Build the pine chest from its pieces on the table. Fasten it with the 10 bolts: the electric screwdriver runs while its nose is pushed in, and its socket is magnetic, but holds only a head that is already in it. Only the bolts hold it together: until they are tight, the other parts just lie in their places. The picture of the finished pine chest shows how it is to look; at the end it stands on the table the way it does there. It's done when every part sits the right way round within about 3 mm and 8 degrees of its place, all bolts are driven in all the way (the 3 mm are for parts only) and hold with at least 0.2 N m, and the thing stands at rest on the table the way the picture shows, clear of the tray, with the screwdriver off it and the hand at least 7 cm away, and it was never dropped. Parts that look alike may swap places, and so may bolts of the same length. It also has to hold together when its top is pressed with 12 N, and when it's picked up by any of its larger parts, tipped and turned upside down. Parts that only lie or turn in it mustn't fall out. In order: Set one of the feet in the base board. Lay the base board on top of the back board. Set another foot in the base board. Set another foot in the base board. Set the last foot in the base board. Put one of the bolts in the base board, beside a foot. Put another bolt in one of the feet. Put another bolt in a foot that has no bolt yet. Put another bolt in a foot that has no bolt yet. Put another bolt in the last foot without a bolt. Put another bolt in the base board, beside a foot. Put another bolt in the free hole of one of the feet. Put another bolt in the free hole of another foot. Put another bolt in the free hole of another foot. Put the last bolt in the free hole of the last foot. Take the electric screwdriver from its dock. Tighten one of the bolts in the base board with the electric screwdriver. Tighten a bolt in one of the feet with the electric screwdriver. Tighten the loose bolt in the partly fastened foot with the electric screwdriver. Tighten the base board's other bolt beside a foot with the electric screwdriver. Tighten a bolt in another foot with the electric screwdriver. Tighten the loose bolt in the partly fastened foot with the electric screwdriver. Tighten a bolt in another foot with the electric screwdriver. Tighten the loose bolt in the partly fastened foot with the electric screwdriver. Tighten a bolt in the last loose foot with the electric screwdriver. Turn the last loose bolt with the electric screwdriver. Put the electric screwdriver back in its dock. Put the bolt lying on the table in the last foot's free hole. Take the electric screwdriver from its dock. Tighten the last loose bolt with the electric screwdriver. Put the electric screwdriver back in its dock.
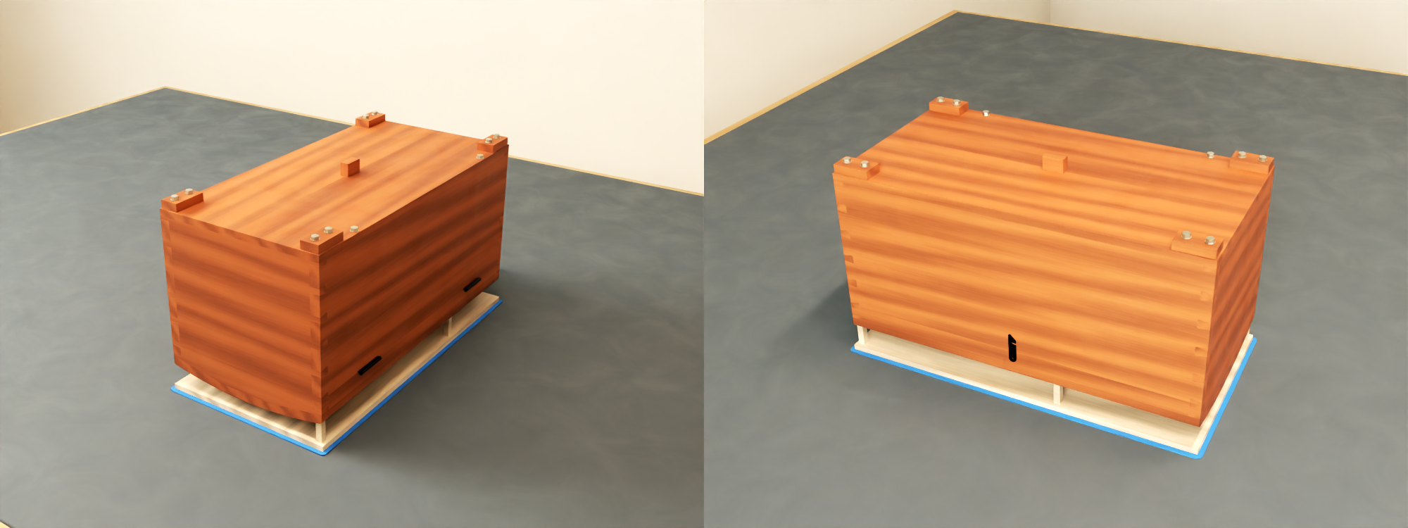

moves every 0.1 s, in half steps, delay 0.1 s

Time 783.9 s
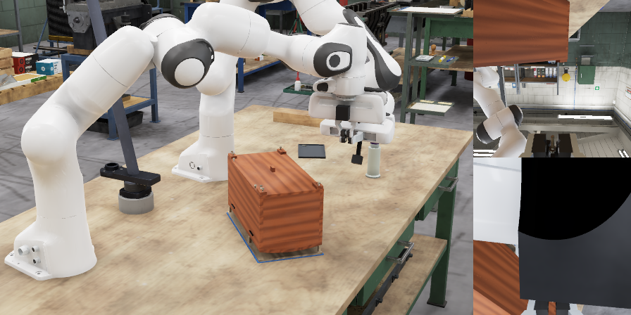C519 R572632684500600500592499461006e466565630 L574636687450517415586500449010e526538765

R491496484500514500500 L507502553523500487500
R485496471500528500500 L506500570532500479500
R480498456500542500500 L501504582540502475500
R474500440501556499500e471454464 L497508593545502473500
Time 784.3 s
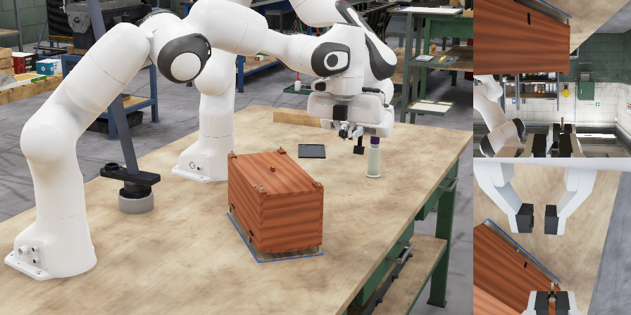C519 R570632679500600499585499448006e463559627 L575636700453538420586500449010e515533767

R467502430501568501500 L493516603550502472500
R461504420501580501500 L491520607547504472500
R458504414500588500500 L491526610543504476500
R458506411500590500500 L489532611538504477500
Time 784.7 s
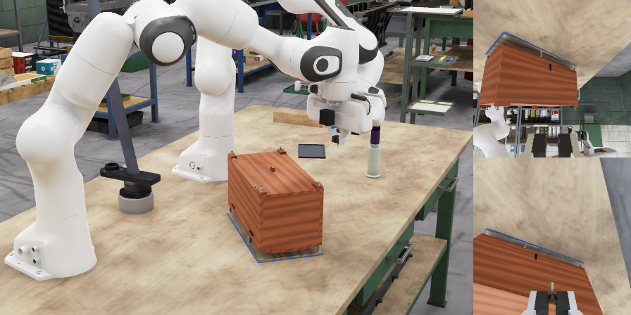C519 R563632664500600500546499411006e454548621 L574640721462569438585500448010e501528771

R461506414501590501500 L488532610535504479500
R465510419500590503500 L487534608532504482500
R466512426499588501500 L488536610529502482500
R468512437499588501500 L488536607526502485500
